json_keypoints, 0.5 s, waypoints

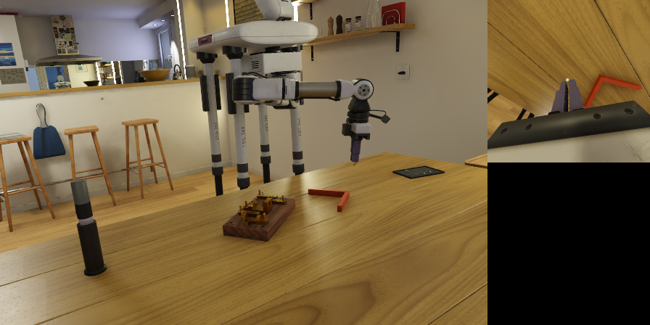R 637 -30 106, -7 -4 -100, 86 -50 -4, 5. Base. Camera 1423 -922 399, -84 49 -24, 52 85 -7
{"arm": {"points": [645.6, -25.6, 226.0, 626.4, -23.8, 106.9, 647.9, -36.3, 105.8]}, "base": [0.0, 0.0, 0.000]}

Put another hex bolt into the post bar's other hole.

{"arm": {"points": [621.8, -218.6, 221.4, 606.9, -188.0, 105.6, 632.8, -188.5, 105.1]}, "base": [-0.1, -0.3, 0.000]}
